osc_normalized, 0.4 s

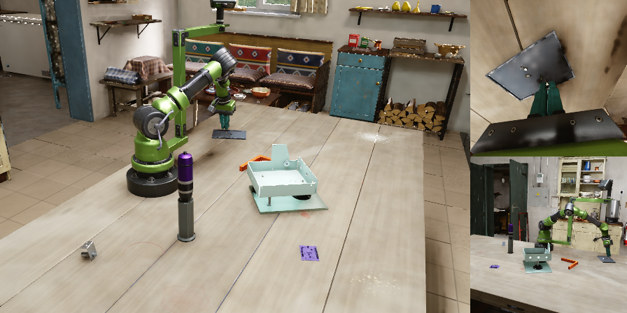R -7 549 795, -2 27 -96, -100 -6 0, 6. Camera 668 -895 1361, -36 84 -41, 91 41 4

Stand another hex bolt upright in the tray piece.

[0.363, -0.377, 0.014, -0.047, 0.011, -0.665, 0.99]
